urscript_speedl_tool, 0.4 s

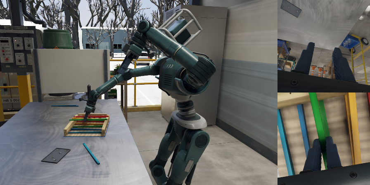R -403 550 1455, -38 93 -3, -7 0 100, 10. L -75 107 880, -50 86 -11, 22 0 -97, 34. Base. Camera 1387, 0 22 97, 100 -1 0

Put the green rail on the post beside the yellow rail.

speedl(in_tool([-0.004, -0.002, 0.013, 0.01, 0.00, -0.02]), a=5) # right
rq_move(255) # right
speedl(in_tool([0.000, 0.000, 0.000, 0.00, 0.00, 0.00]), a=5) # left
rq_move(175) # left
set_base([0.000, 0.000, 0.000])
